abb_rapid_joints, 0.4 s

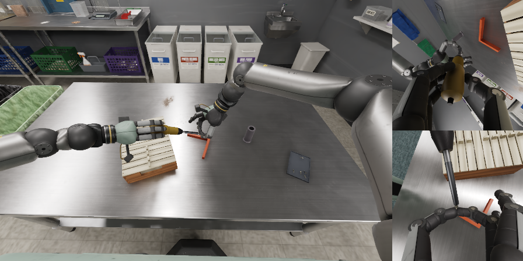R joints 93 24 -102 79 -58 29 134, 573 -5 170, -16 50 -85, 95 31 0, 0, tips 0 -9 129, 23 77 145, 0 5 130, -23 78 145. L joints 90 80 -111 127 -7 11 29, 509 146 262, 44 -82 -35, 46 55 -70, 30, tips 0 20 143, 23 -13 144, 0 -28 146, -23 -15 144. Torso joints 724. Base. Camera 134 3 688, 66 1 -75, 2 -100 0
T_ROB_R: MoveAbsJ [92.8,24.3,-101.9,79.4,-58.3,29.0,133.7], vmax, fine, tool0;
T_ROB_R: g_MoveTo 0.0;
T_ROB_R: Set_thumb [0.0,-9.0,128.6];
T_ROB_R: Set_index [23.0,77.2,144.9];
T_ROB_R: Set_middle [0.0,4.6,130.4];
T_ROB_R: Set_ring [-23.0,77.9,144.8];
T_ROB_L: MoveAbsJ [89.6,80.1,-111.4,127.0,-6.6,10.6,29.5], vmax, fine, tool0;
T_ROB_L: g_MoveTo 30.3;
T_ROB_L: Set_thumb [0.0,19.7,143.5];
T_ROB_L: Set_index [23.0,-13.2,143.8];
T_ROB_L: Set_middle [0.0,-28.3,146.0];
T_ROB_L: Set_ring [-23.0,-14.8,144.2];
Set_torso [723.9];
Set_base [0.0,0.0,0.0];

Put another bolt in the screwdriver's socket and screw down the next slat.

T_ROB_R: g_MoveTo 0.2;
T_ROB_R: Set_thumb [0.0,-7.0,127.6];
T_ROB_R: Set_index [23.0,83.2,142.9];
T_ROB_R: Set_middle [0.0,-0.3,127.5];
T_ROB_R: Set_ring [-23.0,82.9,142.8];
T_ROB_L: MoveAbsJ [88.6,78.6,-111.6,126.6,-5.3,9.6,29.2], vmax, fine, tool0;
T_ROB_L: g_MoveTo 15.3;
T_ROB_L: Set_thumb [0.0,-6.1,131.5];
T_ROB_L: Set_index [23.0,-10.4,142.7];
T_ROB_L: Set_middle [0.0,0.5,135.0];
T_ROB_L: Set_ring [-23.0,-8.5,142.0];
